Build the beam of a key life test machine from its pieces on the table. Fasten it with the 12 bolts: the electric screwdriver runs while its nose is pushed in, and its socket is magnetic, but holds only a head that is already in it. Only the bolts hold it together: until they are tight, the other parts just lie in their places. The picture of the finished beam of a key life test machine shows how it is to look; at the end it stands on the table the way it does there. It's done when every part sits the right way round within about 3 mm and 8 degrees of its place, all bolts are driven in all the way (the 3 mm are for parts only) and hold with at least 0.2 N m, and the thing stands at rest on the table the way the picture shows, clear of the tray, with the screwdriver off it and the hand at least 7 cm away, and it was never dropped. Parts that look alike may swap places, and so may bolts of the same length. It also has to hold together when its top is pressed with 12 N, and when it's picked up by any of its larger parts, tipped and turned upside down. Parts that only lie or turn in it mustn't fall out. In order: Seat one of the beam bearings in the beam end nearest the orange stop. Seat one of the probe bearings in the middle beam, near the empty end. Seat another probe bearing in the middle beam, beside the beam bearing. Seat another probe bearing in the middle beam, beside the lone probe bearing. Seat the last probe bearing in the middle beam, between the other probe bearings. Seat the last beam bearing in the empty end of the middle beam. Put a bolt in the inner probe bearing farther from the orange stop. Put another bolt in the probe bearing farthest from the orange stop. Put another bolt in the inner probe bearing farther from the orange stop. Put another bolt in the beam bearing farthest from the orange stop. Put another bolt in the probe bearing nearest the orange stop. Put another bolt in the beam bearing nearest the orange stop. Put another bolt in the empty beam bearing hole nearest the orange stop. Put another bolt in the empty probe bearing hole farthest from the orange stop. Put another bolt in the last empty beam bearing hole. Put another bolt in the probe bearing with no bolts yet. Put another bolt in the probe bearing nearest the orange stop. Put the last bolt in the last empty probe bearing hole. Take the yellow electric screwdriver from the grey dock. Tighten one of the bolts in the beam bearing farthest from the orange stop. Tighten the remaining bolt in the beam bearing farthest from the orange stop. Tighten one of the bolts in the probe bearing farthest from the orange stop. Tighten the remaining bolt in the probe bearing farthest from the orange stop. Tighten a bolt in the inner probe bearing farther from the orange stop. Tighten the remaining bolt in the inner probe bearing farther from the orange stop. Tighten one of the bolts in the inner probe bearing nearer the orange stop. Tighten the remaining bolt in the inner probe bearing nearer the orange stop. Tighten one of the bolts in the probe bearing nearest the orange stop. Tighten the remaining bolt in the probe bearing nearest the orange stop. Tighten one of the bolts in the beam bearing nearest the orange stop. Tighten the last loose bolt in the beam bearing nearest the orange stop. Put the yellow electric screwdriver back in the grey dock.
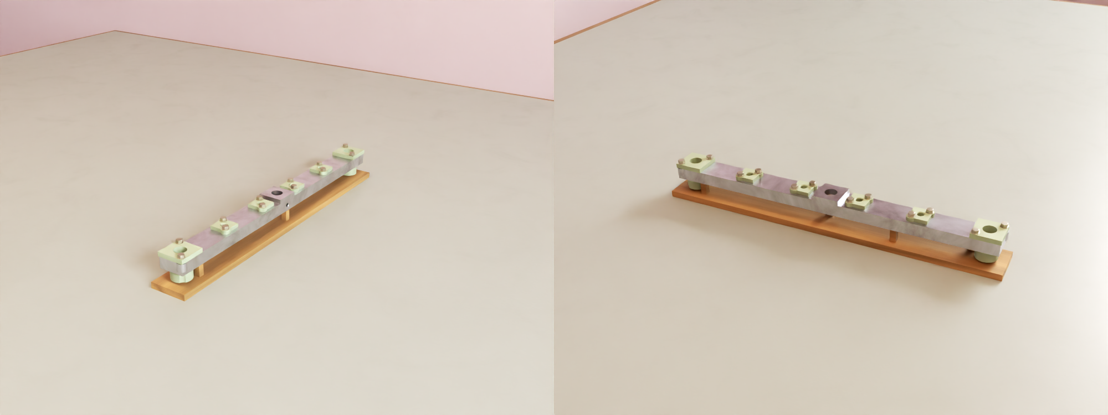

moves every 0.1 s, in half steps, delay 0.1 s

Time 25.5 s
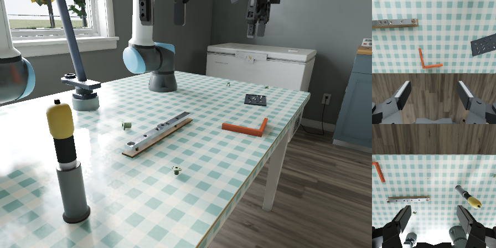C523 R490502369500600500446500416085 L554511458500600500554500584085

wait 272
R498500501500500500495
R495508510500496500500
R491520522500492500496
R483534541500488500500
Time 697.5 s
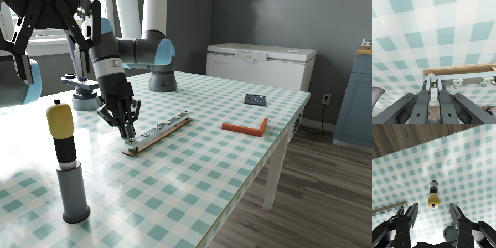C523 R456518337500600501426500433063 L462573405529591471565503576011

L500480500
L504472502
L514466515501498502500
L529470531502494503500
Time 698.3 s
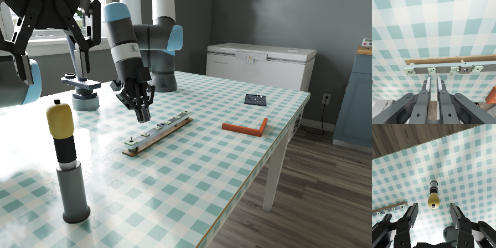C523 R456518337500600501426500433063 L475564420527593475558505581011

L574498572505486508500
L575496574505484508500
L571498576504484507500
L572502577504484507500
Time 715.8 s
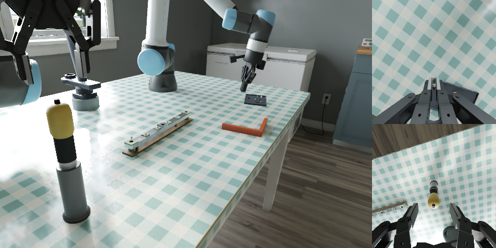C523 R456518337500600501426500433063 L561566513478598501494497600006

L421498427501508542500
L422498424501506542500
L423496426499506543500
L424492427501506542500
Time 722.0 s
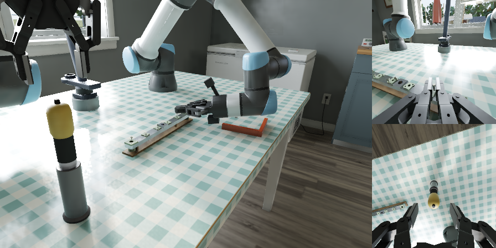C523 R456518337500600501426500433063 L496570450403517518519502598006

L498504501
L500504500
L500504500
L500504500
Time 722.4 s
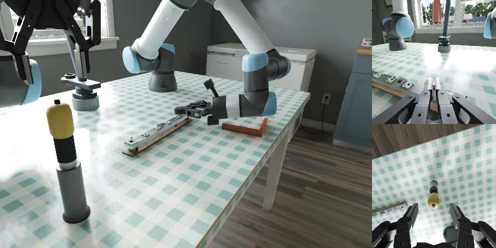C523 R456518337500600501426500433063 L496571450403517518519502598006

L500500500
hold
hold
hold
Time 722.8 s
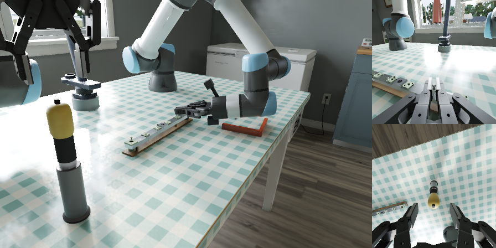C523 R456518337500600501426500433063 L496571450403517518519502598006

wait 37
L503500501
L503502501
L500502500
L498502501
L498500501
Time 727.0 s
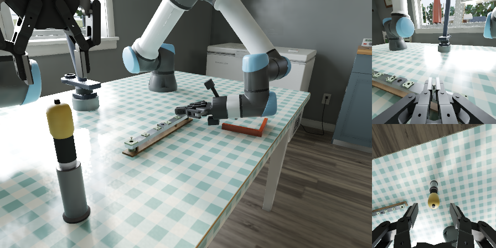C523 R456518337500600501426500433063 L496571450403517518519502598006

L499500498
hold
hold
hold
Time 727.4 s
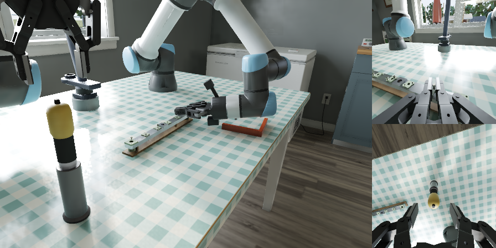C523 R456518337500600501426500433063 L496571450403517518519502598006

hold
L501504502
L501506502
L500506500
L500504500
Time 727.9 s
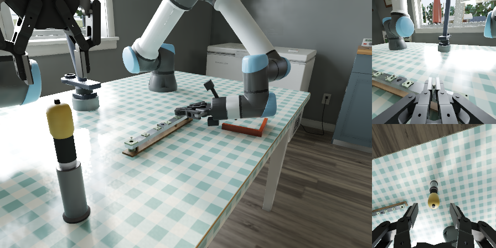C523 R456518337500600501426500433063 L496572450403517518519502598006

L500504500
L500506500
L500506500
L500500500
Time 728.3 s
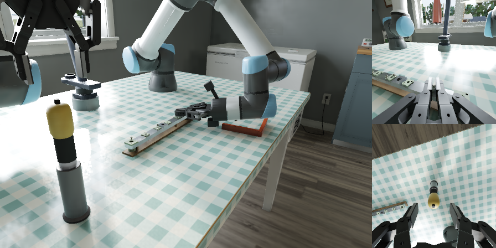C523 R456518337500600501426500433063 L496572450403517518519502598006

hold
hold
hold
hold
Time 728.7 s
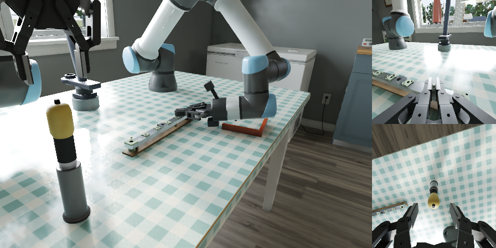C523 R456518337500600501426500433063 L496572450403517518519502598006

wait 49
L500502500
L499502498
L500502500
hold
L499502503
hold
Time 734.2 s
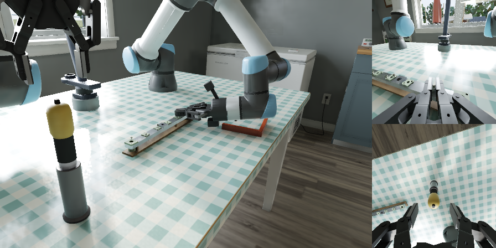C523 R456518337500600501426500433063 L496572450403517518519502598006

L498502501
hold
L497502499
L499502498
hold
L501500497
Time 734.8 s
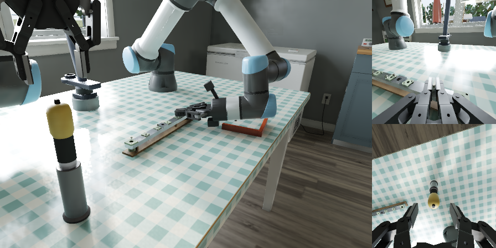C523 R456518337500600501426500433063 L496572450403517519519502598006

L499500498
L499500498500500500514
L500500500500500500505
hold
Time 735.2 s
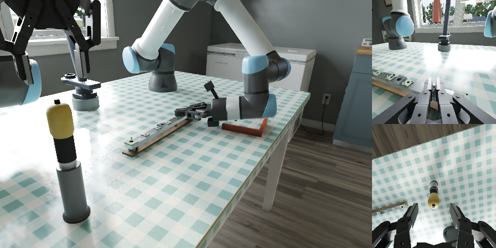C523 R456518337500600501426500433063 L496572450403517519519502598017

hold
L500498500
L498488501
L498474501
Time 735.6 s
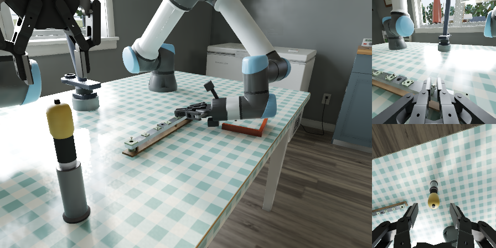C523 R456518337500600501426500433063 L496572450403517519519502598011

L506464506499500498500
L517460515497502495500
L535470533493506488500
L554484551489510479500
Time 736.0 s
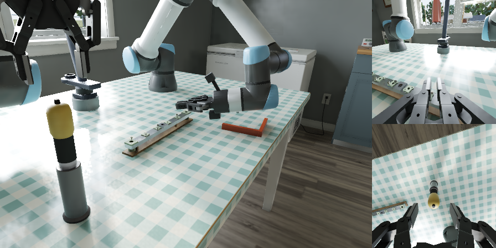C523 R456518337500600501426500433063 L497565452404519519520503598011

L566498565485512472500
L573506567484514470500
L574508569483516468500
L574508569481516467500
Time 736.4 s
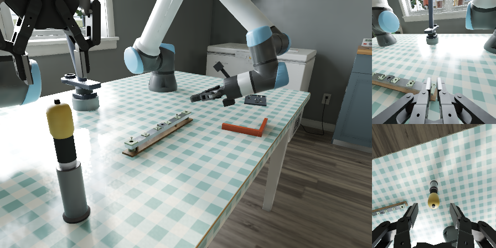C523 R456518337500600501426500433063 L513564467412541524530509595011

L575506571483516466500
L578504571483516466500
L576502573482516464500
L573502575483516466500
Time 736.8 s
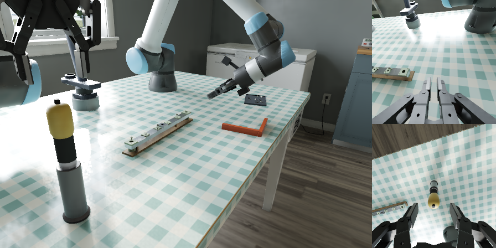C523 R456518337500600501426500433063 L528565481425562525541513590011

L571502571483518466500
L576498568483518466500
L579498569483516466500
L581502569481516467500
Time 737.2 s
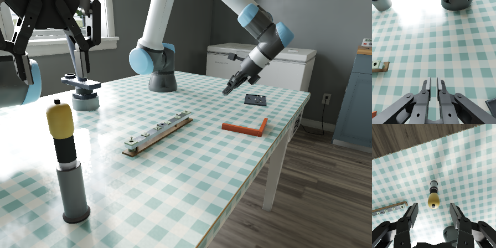C523 R456518337500600501426500433063 L544565497446581522554513583011

L581504569483516466500
L579502569483514466500
L579500569482516464500
L577502570483516466500
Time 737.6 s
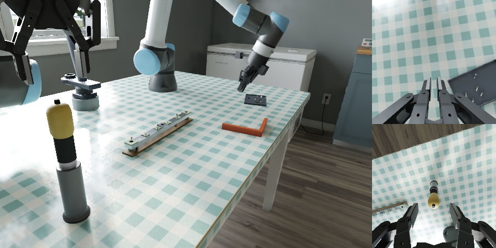C523 R456518337500600501426500433063 L562565512469594514565510575011

L570506567484514467500
L561512556487512472500
L545522538492510479500
L524536523494506487500
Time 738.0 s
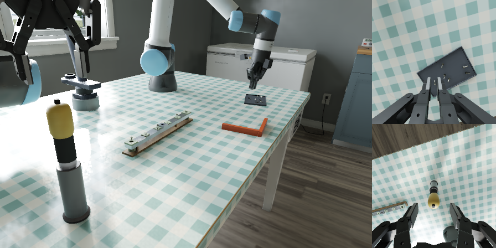C523 R456518337500600501426500433063 L578567527494600504574502567011

L509540511497502492500
L503538505
L500528500
L500514500
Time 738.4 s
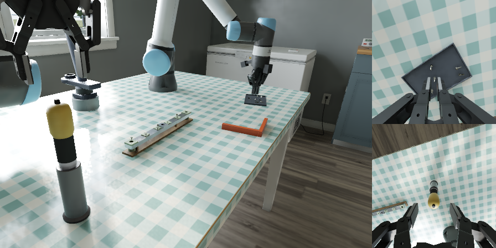C523 R456518337500600501426500433063 L580574530498600502576500566011

hold
hold
hold
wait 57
L500504500
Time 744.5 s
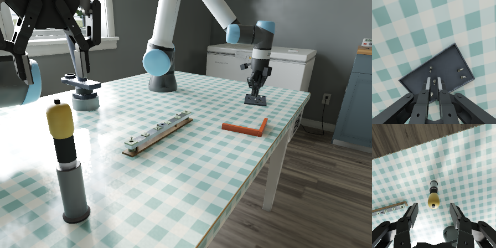C523 R456518337500600501426500433063 L580576529499600502576500565011

L501508502
L501512502
L500512500
L502510499
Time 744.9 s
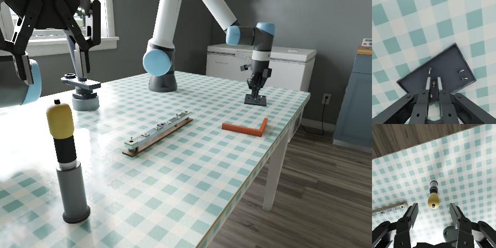C523 R456518337500600501426500433063 L580578530498600502576500565011

L502508499
L500506500
L500506500
L500506500
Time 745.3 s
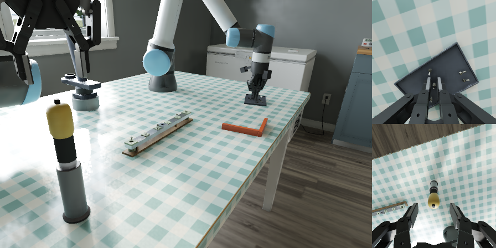C523 R456518337500600501426500433063 L581580530499600502576500565011

L500500500
hold
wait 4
L500500500500500500489
hold
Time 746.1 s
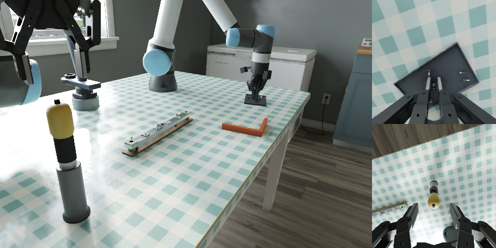C523 R456518337500600501426500433063 L581580530499600502576500565011

hold
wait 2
L500498500
L500494500
L501488502
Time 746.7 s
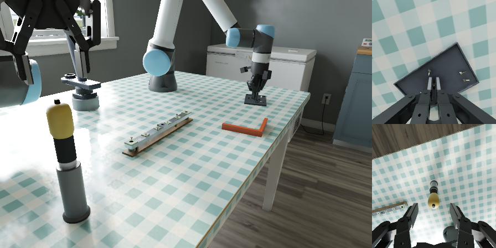C523 R456518337500600501426500433063 L581580530499600502576500565006

L499484503
L499486503
L500492500
hold
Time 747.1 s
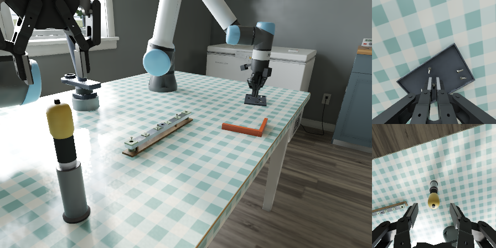C523 R456518337500600501426500433063 L581577530499600502576500565006

hold
hold
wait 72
L499492498
L498482497
